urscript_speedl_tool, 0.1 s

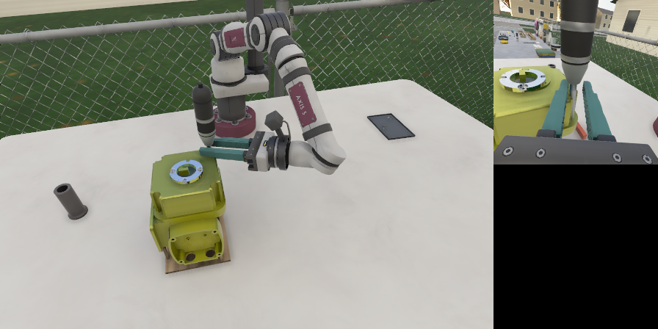R -95 355 472, -95 9 28, 28 -6 96, 22. Camera 561, -2 65 76, 100 4 0

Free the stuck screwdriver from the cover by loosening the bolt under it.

speedl(in_tool([0.001, -0.004, 0.004, -0.02, -0.02, 0.01]), a=5)
rq_move(255)
